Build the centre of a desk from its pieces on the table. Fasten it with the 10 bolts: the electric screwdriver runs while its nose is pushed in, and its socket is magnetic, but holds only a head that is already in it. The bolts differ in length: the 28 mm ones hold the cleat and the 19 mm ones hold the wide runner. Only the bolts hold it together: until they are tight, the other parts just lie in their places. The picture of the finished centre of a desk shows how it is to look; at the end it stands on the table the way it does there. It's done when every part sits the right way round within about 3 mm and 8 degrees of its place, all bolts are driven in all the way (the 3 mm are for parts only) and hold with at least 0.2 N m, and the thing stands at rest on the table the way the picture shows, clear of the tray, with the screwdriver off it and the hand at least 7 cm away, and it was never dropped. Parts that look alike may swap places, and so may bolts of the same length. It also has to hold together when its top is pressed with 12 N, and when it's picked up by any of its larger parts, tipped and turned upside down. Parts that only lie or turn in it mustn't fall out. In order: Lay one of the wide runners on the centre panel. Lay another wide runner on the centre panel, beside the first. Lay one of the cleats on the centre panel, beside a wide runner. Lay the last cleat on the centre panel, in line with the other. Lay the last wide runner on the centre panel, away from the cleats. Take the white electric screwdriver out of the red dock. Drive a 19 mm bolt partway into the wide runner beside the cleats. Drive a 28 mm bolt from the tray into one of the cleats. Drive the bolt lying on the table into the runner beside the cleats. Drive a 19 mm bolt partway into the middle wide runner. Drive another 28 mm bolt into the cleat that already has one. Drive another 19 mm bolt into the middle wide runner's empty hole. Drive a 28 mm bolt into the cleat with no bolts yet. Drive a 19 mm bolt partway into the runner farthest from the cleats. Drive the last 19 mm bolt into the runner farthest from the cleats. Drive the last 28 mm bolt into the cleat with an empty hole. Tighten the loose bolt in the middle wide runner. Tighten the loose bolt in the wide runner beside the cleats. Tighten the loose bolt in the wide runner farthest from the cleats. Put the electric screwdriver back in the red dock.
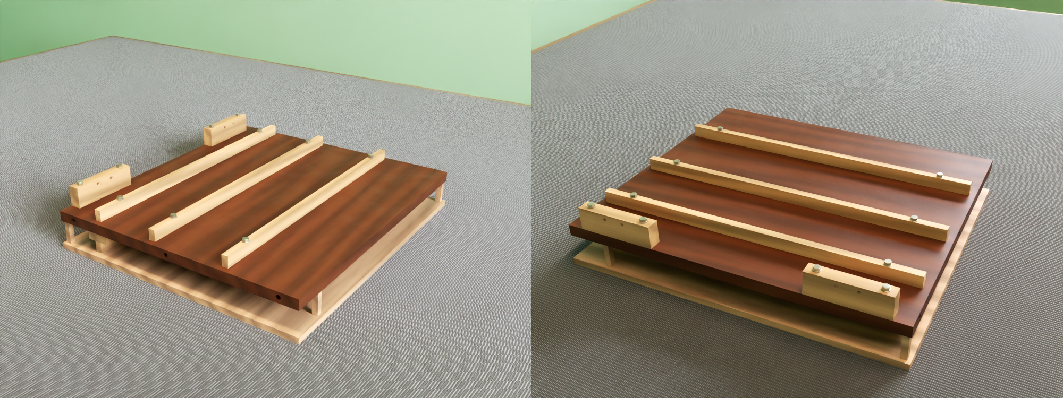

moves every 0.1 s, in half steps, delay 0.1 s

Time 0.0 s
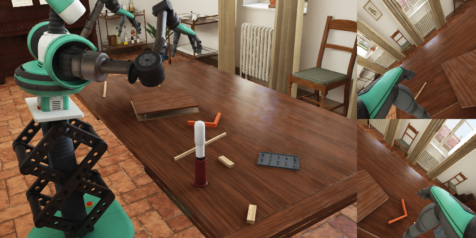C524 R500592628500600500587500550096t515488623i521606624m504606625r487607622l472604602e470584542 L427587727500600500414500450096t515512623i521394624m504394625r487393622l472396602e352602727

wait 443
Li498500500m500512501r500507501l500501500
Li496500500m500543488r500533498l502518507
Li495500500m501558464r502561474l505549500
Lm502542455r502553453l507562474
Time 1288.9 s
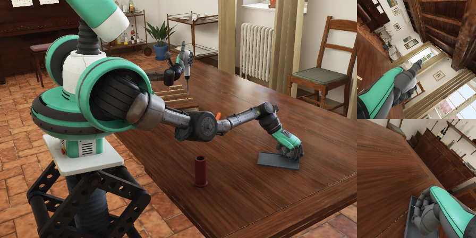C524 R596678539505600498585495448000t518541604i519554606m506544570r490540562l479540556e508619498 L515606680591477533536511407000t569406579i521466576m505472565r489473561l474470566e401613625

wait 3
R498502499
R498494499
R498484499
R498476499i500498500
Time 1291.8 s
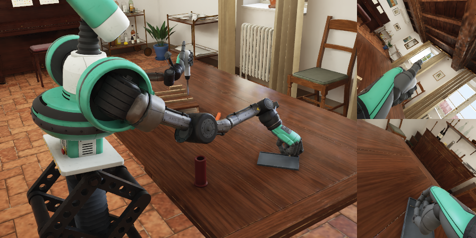C524 R595675540504600498585495448000t517541606i519553608m506545564r490543557l478541552e508620497 L516606680591477533536511407000t569406579i521466576m505472565r489473561l474470566e401613625

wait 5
Ri503486489
hold
hold
hold
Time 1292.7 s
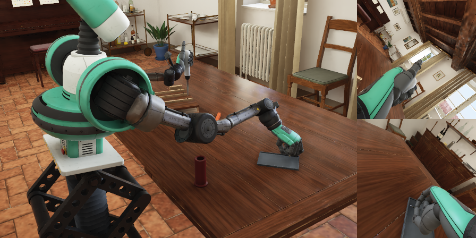C524 R595675540504600498585495448000t517541606i519553608m507545563r490543556l478541551e508620497 L516606680591477533536511407000t569406579i521466576m505472565r489473561l474470566e401613625

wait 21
Rt504515490
hold
R498494499 L505494498500502500500
R497490501498498499500 L517490495499504497500
R497482503494496498500 L536480489499506496500
R495476507488492498500 L552470485498510493500
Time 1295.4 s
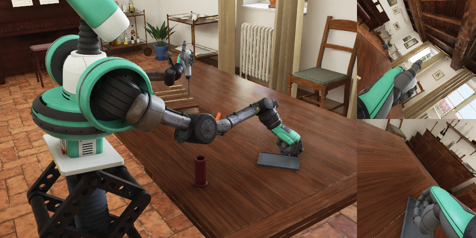C524 R595674540505600497586495449000t517541606i519553607m507545563r490543556l478541551e508620497 L517605680592476532535510407000t569406579i521466576m505472565r489473561l474470566e402614625

R493476514482486498500 L566462475496514488500
R488480521476482496500 L570460463493516485500
R485482524472480494500 L570460446489518483500
R486482527470478496500e498484518 L564464434485520484500e547502487
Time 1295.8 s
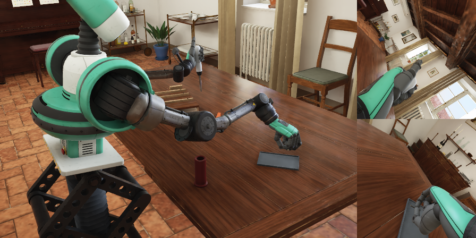C524 R593669543509598483590485460000t517541606i519553607m507545563r490543556l478541551e507619500 L532597673592467523525504403000t569406579i521466576m505472565r489473561l474470566e416616622

R488482528470476496500e505478517 L558468425481520483500
R487482529470476496500 L555472418481520483500
R485484529472476494500e500480517 L556474409479520482500
R485486529472476494500e502482513 L558474410478520484500
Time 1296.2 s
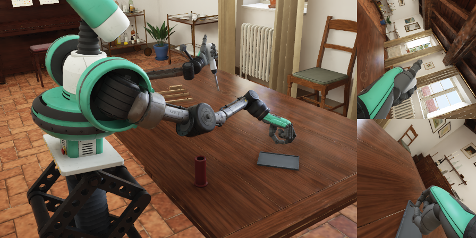C524 R591666547516593466595476478000t517541606i519553607m507545563r490543556l478541551e507615503 L543592659590458515513490401000t569406579i521466576m505472565r489473561l474470566e422617619

R488486523470478496500 L558474410478520484500
R484484526470478496500e500488513 L558478410478518484500e553508466
R484484526470476494500 L554478420481518483500
R484486526470476496500e499488508 L548476430482516485500
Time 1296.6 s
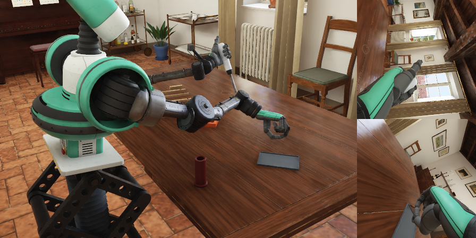C524 R589662553526582450595470500000t517541606i519553607m507545563r490543556l478541551e506612506 L556587640585449511496474404000t569406579i521466576m505472565r489473561l474470566e433619612

R482488526472478496500 L536482447487512489500
R485484524472478494500e498484512 L522488463492508493500
R482488527470476496500 L511496481494504498500
R486484527470476496500
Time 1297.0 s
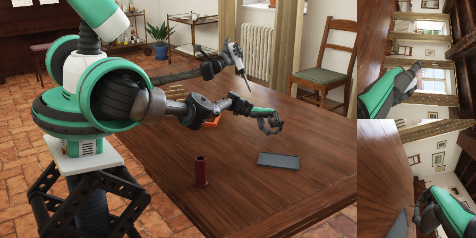C524 R586659558539569439592469523000t517541606i519553607m507545563r490543556l478541551e506610508 L564583628581442508485466407000t569406579i521466576m505472565r489473561l474470566e441619606

R484488526470478496500e497498508
R489486526470478494500 L500498500500502500500
R489486526470476494500
R487488525472476496500
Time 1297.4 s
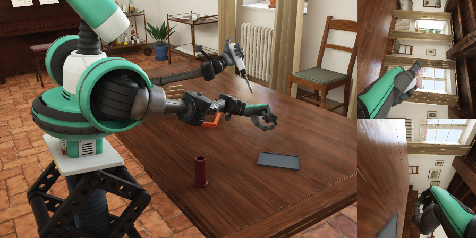C524 R584656563552552433585473545000t517541606i519553607m507545563r490543556l478541551e505609510 L564583627581442508484464408000t569406579i521466576m505472565r489473561l474470566e442619605

R487490525472478496500
R488490528470478494500
R487488529470476494500
R489488532470476494500
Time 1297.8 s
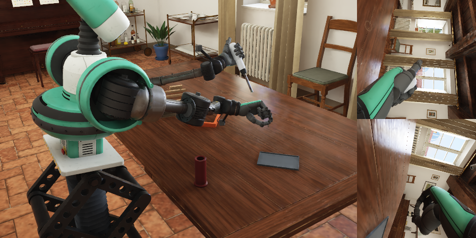C524 R582653569565535433575481564000t518541606i519553607m507545563r490543556l478541551e504610510 L564583627581441508483465408000t569406579i521466576m505472565r489473561l474470566e442619605

R489488530470476494500
R489488530471476492500
R491490526471478492500
R490490528470478494500e501510492
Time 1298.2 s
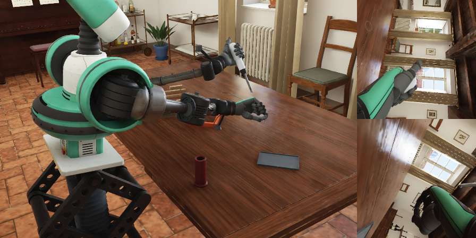C524 R580650576578518440562494579000t518541606i519553607m507545563r490543556l478541551e505610510 L564583627581441508483465408000t569406579i521466576m505472565r489473561l474470566e442619605

R488488528470476494500
R488488528470476494500
R491486526470476494500e506502489
R490488528470476494500
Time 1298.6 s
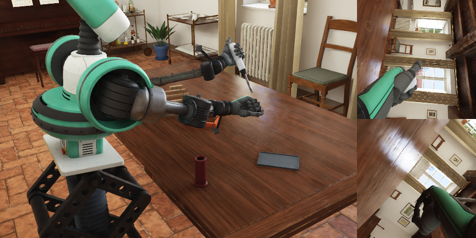C524 R578647582588501452548509587000t518541606i519553607m507545563r490543556l478541551e506611508 L564583627581441508483465408000t569406579i521466576m505472565r489473561l474470566e442619605

R491490526470476494500
R490490528470476494500
R492488527470478494500
R492486527470478494500
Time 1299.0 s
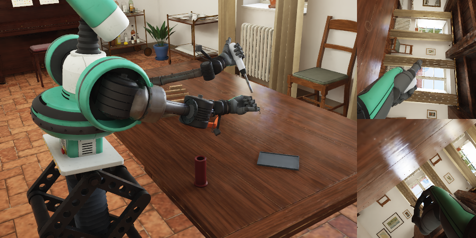C524 R576645589594488469533527590000t518541606i519553607m507545563r490543556l478541551e507610506 L564583627581441508483465408000t569406579i521466576m505472565r489473561l474470566e442618605

R491486524472478494500
R492488523477480494500 L498498499
R494492517482484496500i503485489 L501502498
R498498512486488497500 L504508495
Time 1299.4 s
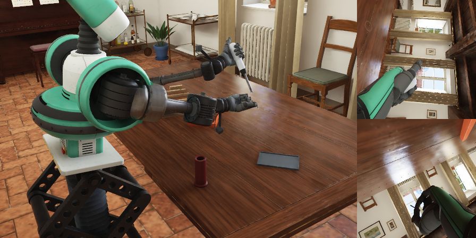C524 R575642595597479487521544587000t518541606i519553607m507545563r490543556l478541551e510608505 L564583627581441508483465408000t569406579i521466576m505472565r489473561l474470566e442618605

L507514487
L508520484
R500496500500500500500 L507518486
L506512489
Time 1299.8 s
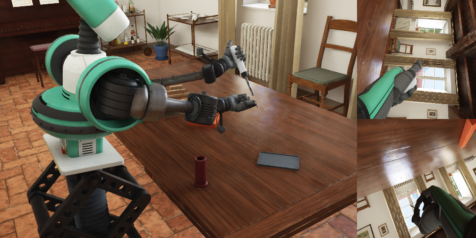C524 R575642597597477494517549585000t518541606i519553607m507545563r490543556l478541551e511607504 L566586626581441508483465408000t569406579i521466576m505472565r489473561l474470566e443619603

R498498499t503515491 L503504492
hold
hold
hold
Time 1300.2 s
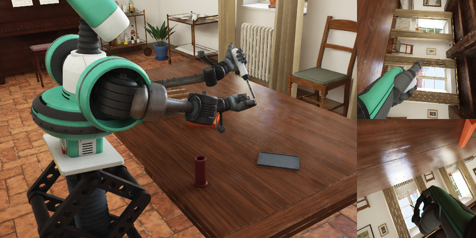C524 R574642597597477494517549585000t518541606i519553608m507545563r490543556l478541551e511607504 L566588624581441508483465408000t569406579i521466576m505472565r489473561l474470566e443620602

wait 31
Ri503485488
hold
hold
hold
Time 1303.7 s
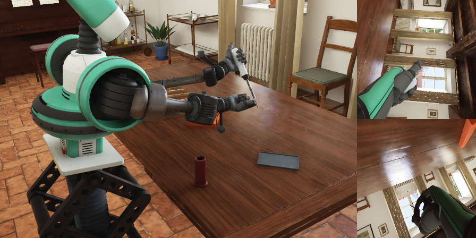C524 R575642597597477494517549585000t518541606i519553607m507545563r490543556l478541551e511607504 L566588624581441508483465408000t569406579i521466576m505472565r489473561l474470566e443620602

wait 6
R501494498
R503492497
R503490497
R501492498
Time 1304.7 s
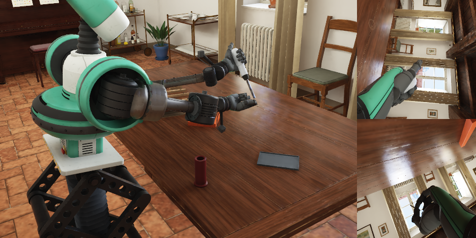C524 R575641597597477494517549585000t518541606i519553607m507545563r490543556l478541551e511607504 L566588624581441508483465408000t569406579i521466576m505472565r489473561l474470566e443620602

R499494497
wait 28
Rt502514491
hold
hold
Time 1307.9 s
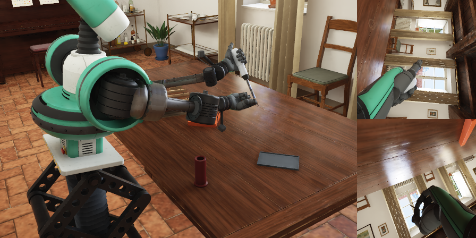C524 R575640597597477494517549585000t518541606i519553607m507545563r490543556l478541551e512606503 L566588624581441508483465408000t569406579i521466576m505472565r489473561l474470566e443620602

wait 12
R497498501
R494496504
R494494506
R498494506
R497494501
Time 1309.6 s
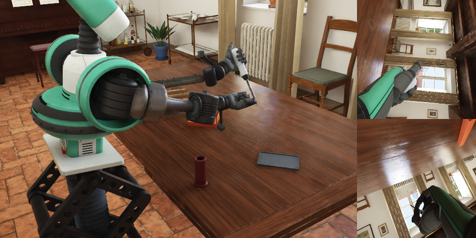C524 R574639598597477494517549585000t518541606i519553607m507545563r490543556l478541551e511606504 L566588624581441508483465408000t569406579i521466576m505472565r489473561l474470566e443620602

R497496497
R499496496
R503498499
hold
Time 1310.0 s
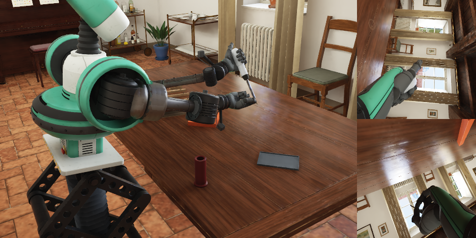C524 R574639597597477494517549585000t518541606i519553607m507545563r490543556l478541551e512606503 L566588624581441508483465408000t569406579i521466576m505472565r489473561l474470566e443620602

R497500501
hold
R499496497
hold
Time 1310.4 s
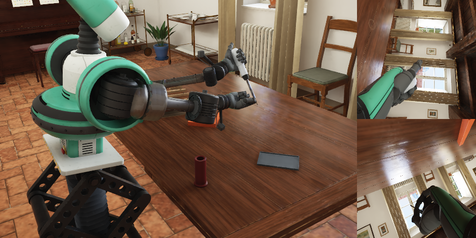C524 R574639598597477494517549585000t518541606i519553607m507545563r490543556l478541551e511606504 L566588624581441508483465408000t569406579i521466576m505472565r489473561l474470566e443620602

R500498500
R497500501
R494500500
R497498497
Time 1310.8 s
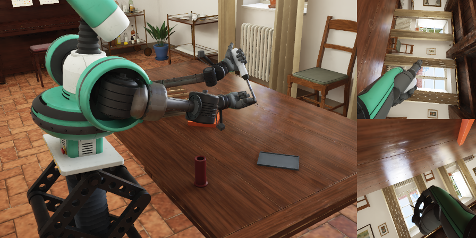C524 R574639598597477494517549585000t518541606i519553607m507545563r490543556l478541551e511606504 L566588624581441508483465408000t569406579i521466576m505472565r489473561l474470566e443620602

R501498496
R502498501
R499500504
R495498502
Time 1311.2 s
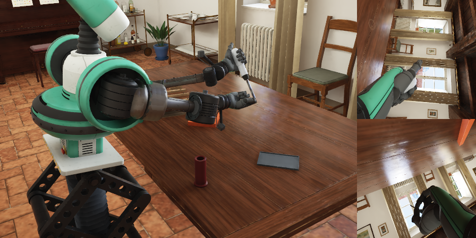C524 R574639598597477494517549585000t518541606i519553607m507545563r490543556l478541551e512606503 L566588624581441508483465408000t569406579i521466576m505472565r489473561l474470566e443620602

R495496496
R499494496
R500496500 L501498498
R501498503
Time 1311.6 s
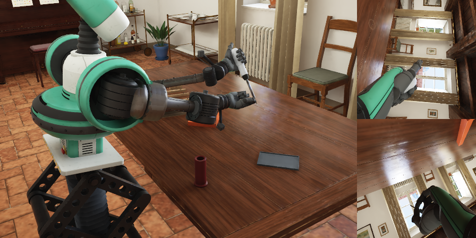C524 R574639597597477494517549585000t518541606i519553607m507545563r490543556l478541551e512606503 L566588624581442508483465408000t569406579i521466576m505472565r489473561l474470566e443620602

hold
hold
hold
hold
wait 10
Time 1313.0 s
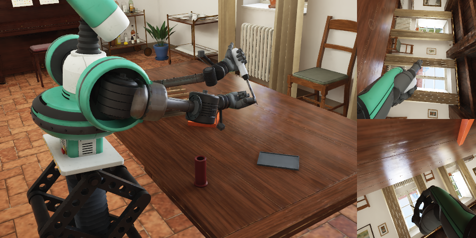C524 R574639598597477494517549585000t518541606i519553607m507545563r490543556l478541551e511606504 L567588624581442508483465408000t569406579i521466576m505472565r489473561l474470566e443620602

R498496499496492505500 L498496495503508492500
R498494499492480512500 L496494492507518486500e487498519
R498494499490472517500 L494494492510526483500
R497494501490472517500 L493496491510528483500
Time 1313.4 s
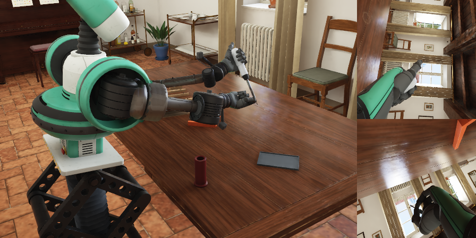C524 R574639598598482504506553584000t518541606i519553607m507545563r490543556l478541551e515605500 L566588623577437499473469409000t569406579i521466576m505472565r489473561l474470566e442620604

R497494501490472517500e529466461 L493496491510528483500l500499495
R498494499490472517500 L493498491511526481500
R499494497490472517500 L494496494511526481500
R499496497488472517500 L494498494510528483500
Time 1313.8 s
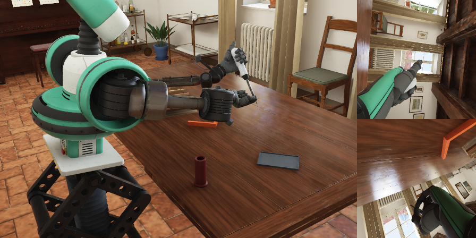C524 R574638599597496525482559579000t518541606i519553607m507545563r490543556l478541551e521599491 L564587621567429479452481414000t569406579i521466576m505472565r490473561l474470566e439618608

R499496497492480512500 L493498495507520487500
R498496499
hold
hold
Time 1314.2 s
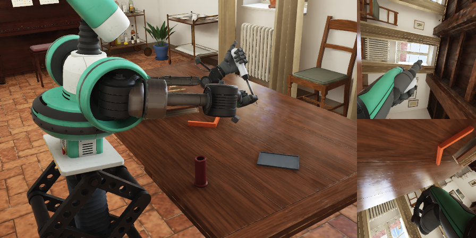C524 R574638599593503536470561573000t518541606i519553607m507545563r490543556l478541551e524594487 L563587620559425469442488420000t569406579i521466576m505472565r490473561l474470566e439615611

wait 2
R499498497
R501500498500502500500
R501500498504508495500 L503498499499492504500
R500500500508516490500 L506500502494484511500
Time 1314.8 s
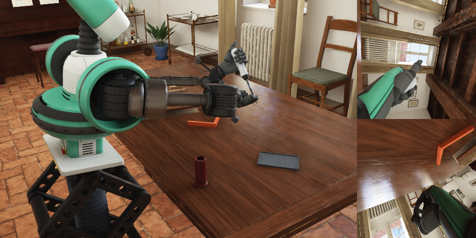C524 R574639599594502534472561574000t518541606i519553607m507545563r490543556l478541551e524595487 L563587620560426470443487419000t569406579i521466576m505472565r490473561l474470566e439615610

R498500499508522488500 L505500504492478512500
R498498499508522488500 L503498503492478512500
R496498499505514491500 L501498503495486509500
hold
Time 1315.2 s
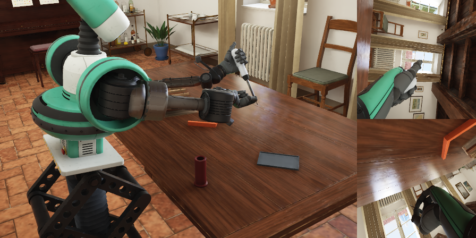C524 R574639598598494521486558580000t518541606i519553607m507545563r490543556l478541551e521599491 L565587621569430482455478413000t569406579i521466576m505472564r490473561l474470566e439619607

L500498500500498500500
hold
hold
hold
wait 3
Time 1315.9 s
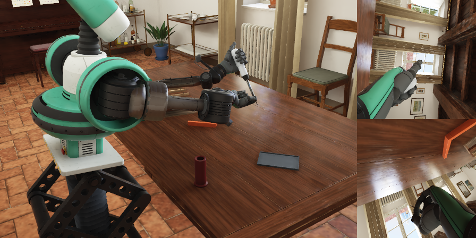C524 R574639598598493520488558580000t518541606i519553607m507545563r490543556l478541551e521600491 L565587621570430483456477413000t569406579i521466576m505472564r490473561l474470566e439620607

hold
hold
hold
hold
Ri504485487
hold
hold
Rt501514492
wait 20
Rt500514491
hold
Ri504484487
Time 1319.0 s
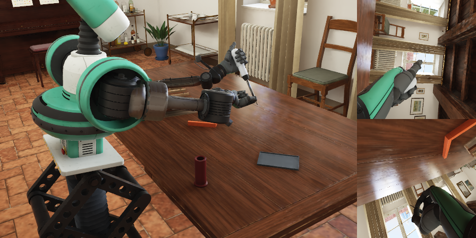C524 R574639598598493520488558580000t518541606i519553607m507545563r490543556l478541551e521600491 L565587621570430483457477413000t569406579i521466576m505472564r490473561l474470566e439620607

hold
hold
hold
hold
hold
hold
hold
Rt500514492
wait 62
Ri504484486
hold
hold
Rt500513492
hold
hold
hold
hold
hold
hold
hold
hold
hold
hold
hold
hold
hold
hold
hold
hold
Rt499511493i503486488
Rt500505498i502494496
Rt500499500i500501500
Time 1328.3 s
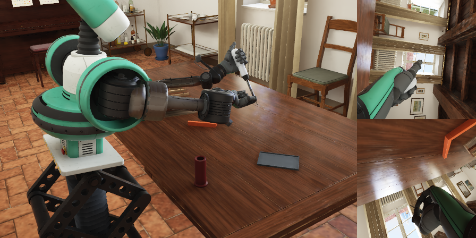C524 R574639598598493520488558580000t517541606i519553608m507545563r490543556l478541551e521600491 L565587621570430483457477413000t569406579i521466576m505472564r490473561l474470566e439620607

hold
R500500500t500498500i498502500
Rt500497500i499502500
Rt500495500i499505500m500500501
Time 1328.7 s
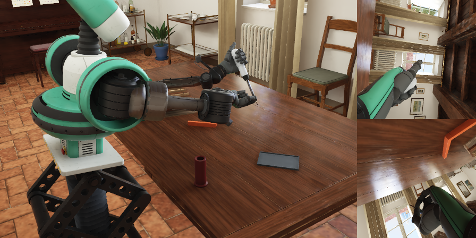C524 R574639598598493520488558580000t517540606i519555608m507545563r490543556l478541551e521600491 L565588621570430483457478413000t569406579i521466576m505472564r489473561l474470566e439620606

Rt500494500i499505500m500499505r500499502l501499504
Rm500498507r500497504l500499503
Ri500502500m500499507r500496505l501498506
Rm500500503r500499505
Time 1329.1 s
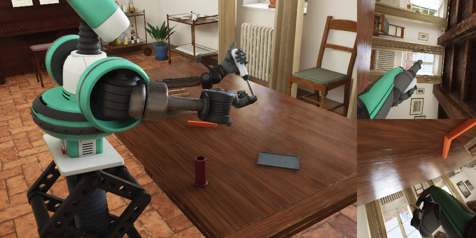C524 R574639598598493520488558580003t517534606i518560608m507543568r490542559l478540554e521600491 L565587621569430483457478413000t569406579i521466576m505472564r489473561l474470566e439620606

Rm500500502r500500504l501499504
Rm500500502r500501503
Rr500500502
Rm500501502r500500502
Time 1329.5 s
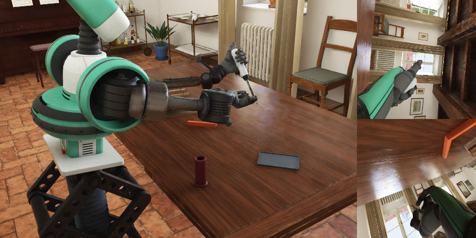C524 R574639598598493520488558580004t517533606i518561608m507543573r490540565l479539559e521600491 L565587621569430483457478413000t569406579i521466576m505472564r489473561l474470566e439620606

hold
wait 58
R498500495 L497494501
R493502491502502501500 L496490505
R490504480504504506500 L495482509e493490513
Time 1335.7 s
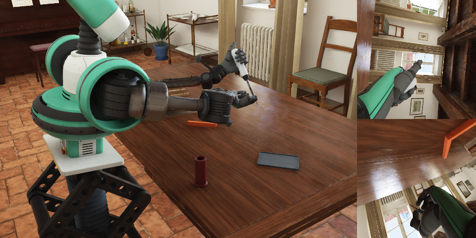C524 R574639598598493520488558580004t517533606i518561608m507544574r490540566l479539559e521600491 L565587621569430483457478413000t569406579i521466576m505472564r489473561l474470566e439620607

R489502471506508513500 L491474514
R493498461510512519500 L482472527501496503500
R494494457513516524500 L473474541502494505500
R499492455514518526500 L461484561506490508500
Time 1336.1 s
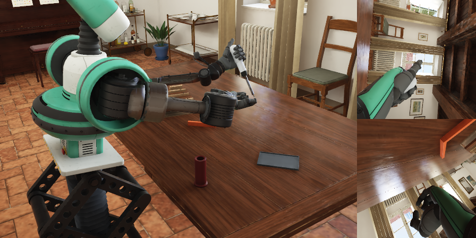C524 R572640592599501515487553584004t517533606i518561608m507544574r490540566l479539559e522601486 L563583625570430484458478412000t569406579i521466576m505472564r489473561l474470566e437618609

R499490455513520528500i500499500 L454494577507486511500
R502490454515520529500 L450504586509482512500e454488534
R502488452515520529500 L452508587510480514500
R503488450515518529500e509488463 L450510586510478514500
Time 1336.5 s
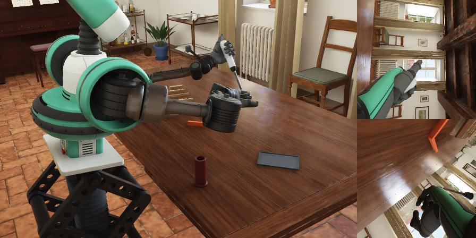C524 R572639582598520502489542590004t517533606i518561608m507544574r490540566l479539559e525600478 L554583640576437488468480408000t569406579i521466576m505472564r489473561l474470566e428617616

R502490452513518528500t500501500 L448512587510480514500
R502490452513520528500i500498499 L445510589510480514500
R500492451515520529500t501504498i501496498m500500498r500500498l500501499 L444510586507478515500
R502490452515520529500t500501500i500499500m500500501r499500500l500500501 L446508587508478513500e463480521
